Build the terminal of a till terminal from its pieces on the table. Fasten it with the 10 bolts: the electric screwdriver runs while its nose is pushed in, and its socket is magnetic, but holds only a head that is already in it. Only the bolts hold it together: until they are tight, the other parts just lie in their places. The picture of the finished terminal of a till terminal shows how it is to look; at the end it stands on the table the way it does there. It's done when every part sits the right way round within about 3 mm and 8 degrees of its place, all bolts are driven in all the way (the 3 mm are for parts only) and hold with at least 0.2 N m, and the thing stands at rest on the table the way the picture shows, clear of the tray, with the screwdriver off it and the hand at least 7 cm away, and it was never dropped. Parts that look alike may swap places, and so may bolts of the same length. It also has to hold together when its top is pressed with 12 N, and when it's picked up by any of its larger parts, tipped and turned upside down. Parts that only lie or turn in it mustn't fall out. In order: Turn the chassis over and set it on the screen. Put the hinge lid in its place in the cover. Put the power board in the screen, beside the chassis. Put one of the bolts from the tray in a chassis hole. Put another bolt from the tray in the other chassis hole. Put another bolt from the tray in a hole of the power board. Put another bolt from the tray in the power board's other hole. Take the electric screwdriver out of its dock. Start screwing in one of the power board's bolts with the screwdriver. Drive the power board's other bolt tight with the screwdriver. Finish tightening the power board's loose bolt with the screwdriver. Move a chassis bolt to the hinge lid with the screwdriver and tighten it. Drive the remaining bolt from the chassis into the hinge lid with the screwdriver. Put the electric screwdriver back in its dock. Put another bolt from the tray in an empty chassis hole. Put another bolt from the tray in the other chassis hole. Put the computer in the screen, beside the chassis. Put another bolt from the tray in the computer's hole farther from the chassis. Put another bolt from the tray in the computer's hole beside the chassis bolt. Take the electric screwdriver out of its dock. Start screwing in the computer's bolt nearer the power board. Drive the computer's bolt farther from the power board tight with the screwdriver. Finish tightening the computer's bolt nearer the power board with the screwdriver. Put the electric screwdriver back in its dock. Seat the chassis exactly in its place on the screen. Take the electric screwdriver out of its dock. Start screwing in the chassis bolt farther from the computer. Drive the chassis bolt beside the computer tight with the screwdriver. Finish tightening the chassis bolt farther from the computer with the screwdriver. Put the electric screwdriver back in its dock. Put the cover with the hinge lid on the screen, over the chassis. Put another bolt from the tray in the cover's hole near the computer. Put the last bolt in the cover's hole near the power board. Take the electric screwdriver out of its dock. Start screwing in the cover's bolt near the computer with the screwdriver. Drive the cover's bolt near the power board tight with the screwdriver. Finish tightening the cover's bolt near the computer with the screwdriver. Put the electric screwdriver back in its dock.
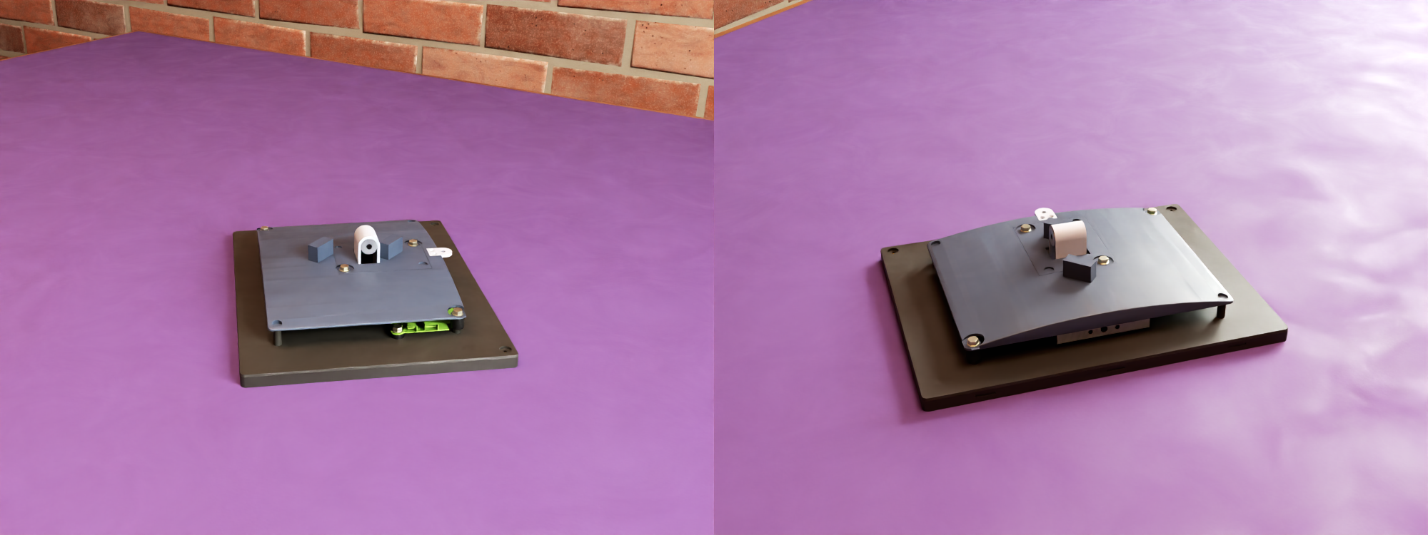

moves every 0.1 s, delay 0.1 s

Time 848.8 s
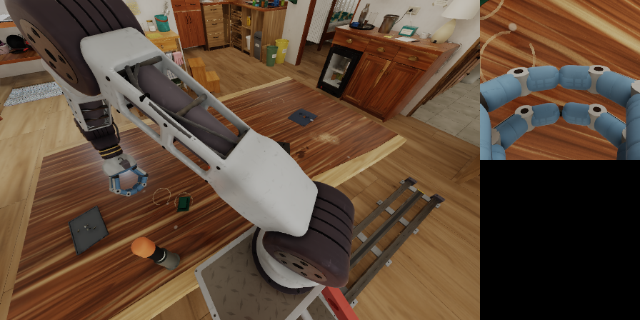C550 R405633327522584450437472427000t518493629i518506629m482509631r482491631e452516324 E466550

R536500515485524498500
R536501516485524499500
R536501517486524499500
R537500517486525499500
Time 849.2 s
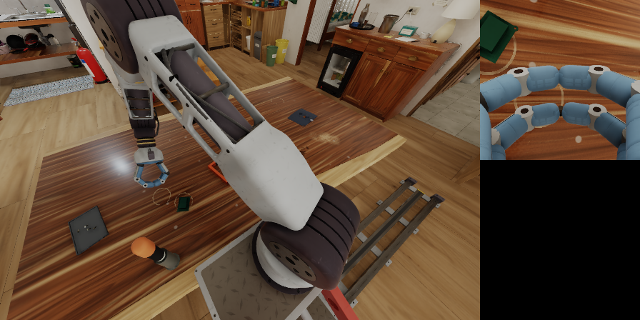C550 R420633333502571429416462460000t518493629i518506629m482509631r482492631e464515338 E466550

R538500517486525500500
R538500515487525501500
R538499514487525502500
R538498515488526502500
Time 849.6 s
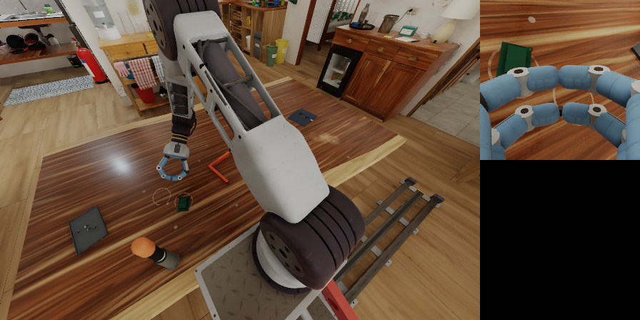C550 R433632339478558421409458495000t518493629i518506629m482509631r482492631e475516348 E466550

R539498516488526502500
R539497517488526503500
R538498517488526503500
R539498517489526504500
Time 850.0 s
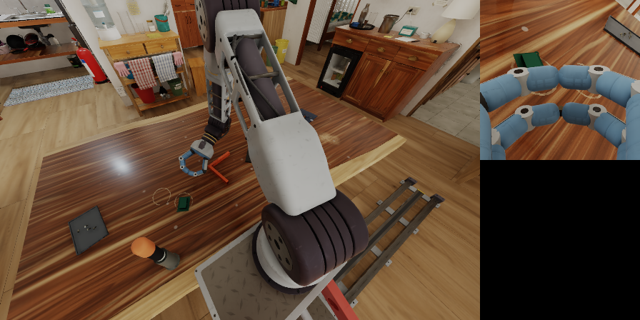C550 R450631346443540429419458541000t518493629i518506629m482509631r482492631e500517361 E466550

R539499517490526504500
R539499518490527504500
R538500517490527504500
R538501516491527504500
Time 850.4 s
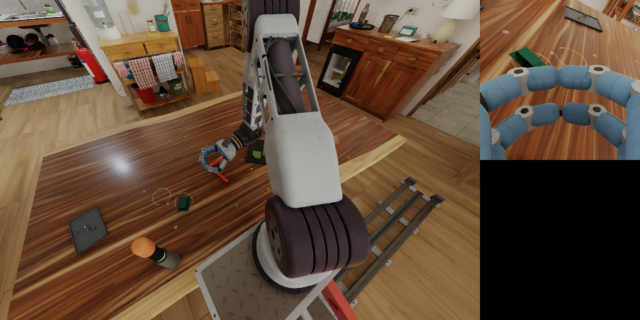C550 R465630354417527451444463574000t518493629i518506629m482509631r482492631e522521368 E466550

R537502516492527505500
R538501515492527505500
R540500514492528504500
R541497514492528504500
